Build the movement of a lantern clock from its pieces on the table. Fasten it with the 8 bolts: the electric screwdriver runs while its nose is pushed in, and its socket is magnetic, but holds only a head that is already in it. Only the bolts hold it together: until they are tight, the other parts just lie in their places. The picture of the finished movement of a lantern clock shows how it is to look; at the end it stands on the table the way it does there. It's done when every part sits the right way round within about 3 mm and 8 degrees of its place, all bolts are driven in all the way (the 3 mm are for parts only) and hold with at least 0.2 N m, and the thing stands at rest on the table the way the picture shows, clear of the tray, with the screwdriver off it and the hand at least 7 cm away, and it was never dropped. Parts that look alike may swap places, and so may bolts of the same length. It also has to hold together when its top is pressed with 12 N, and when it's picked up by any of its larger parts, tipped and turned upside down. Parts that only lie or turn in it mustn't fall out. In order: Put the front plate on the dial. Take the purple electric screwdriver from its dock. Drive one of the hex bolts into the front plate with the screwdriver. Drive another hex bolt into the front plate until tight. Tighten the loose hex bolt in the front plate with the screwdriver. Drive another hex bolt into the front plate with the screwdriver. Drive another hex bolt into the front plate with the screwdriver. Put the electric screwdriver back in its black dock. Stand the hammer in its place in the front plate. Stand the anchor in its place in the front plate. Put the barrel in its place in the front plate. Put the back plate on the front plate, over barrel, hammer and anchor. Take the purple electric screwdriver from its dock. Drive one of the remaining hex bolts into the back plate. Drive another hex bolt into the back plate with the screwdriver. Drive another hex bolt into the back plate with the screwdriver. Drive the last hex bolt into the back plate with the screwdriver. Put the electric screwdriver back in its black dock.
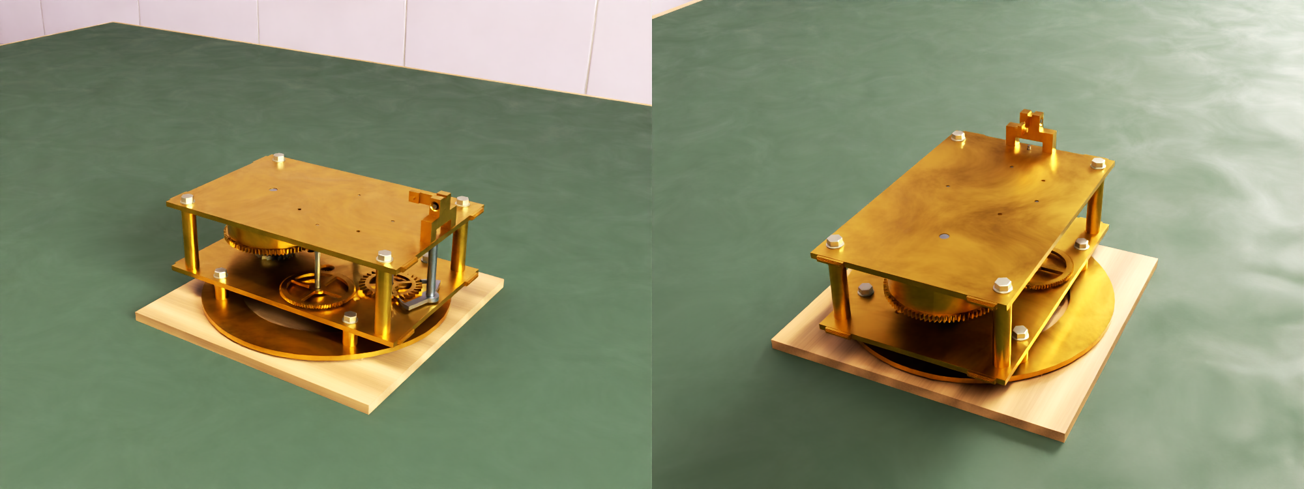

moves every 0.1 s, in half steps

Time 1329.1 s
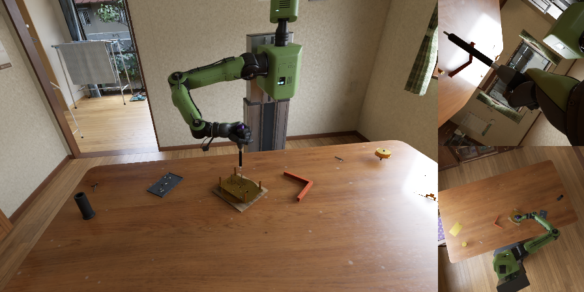C530 R526609444570504429571503570000t534565602i520538568m505536568r491533562e451571521

hold
hold
hold
hold
Rr499510492
hold
Rm500508491
Ri501508487
hold
hold
Rm501507491
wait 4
Rt499505496
hold
hold
Rm500507491
hold
hold
Rt498505498
hold
Rm499507491
Rr498511493
hold
hold
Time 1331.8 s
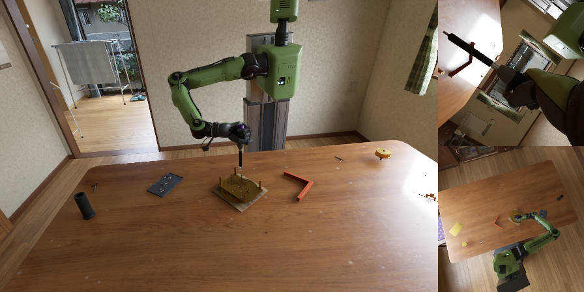C530 R526609444570504429571503570000t534565602i520538568m505536568r490534562e451571521

Rr499510492
Rt499505496
Rm500507491
hold
hold
Rm501507491r500510492
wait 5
Ri502508487
hold
Rt498505497
Rt499502499
Rt499500500m500507491
hold
hold
